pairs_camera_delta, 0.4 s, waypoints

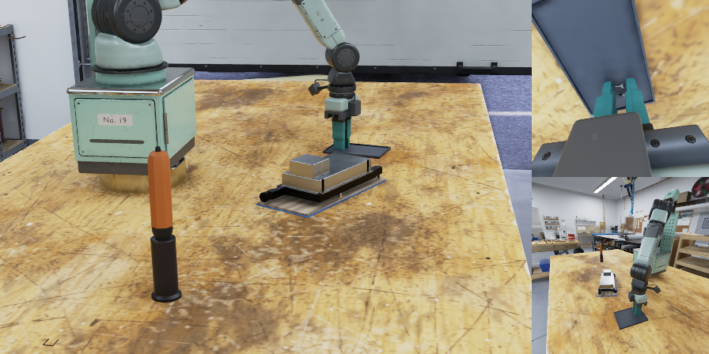R 191 -84 2102, 2 96 29, -53 26 -81, 17. Camera 570, -2 -95 -30

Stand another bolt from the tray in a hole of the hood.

position x=+0 y=+3 z=+1
